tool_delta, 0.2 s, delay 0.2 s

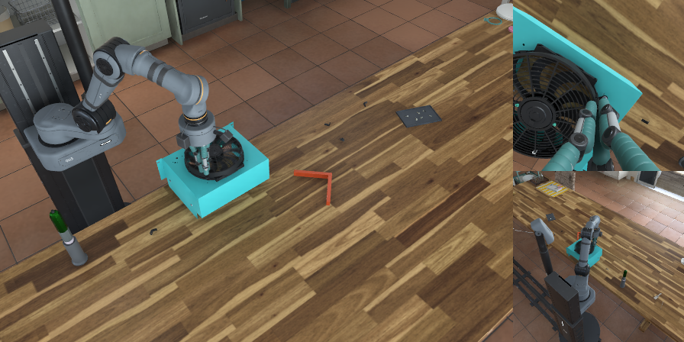R -198 1019 987, 0 100 0, 39 0 -92, 5. Base. Camera 1205, -3 72 69, 100 4 0

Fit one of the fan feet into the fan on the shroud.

R500500502500500500495 B500500500
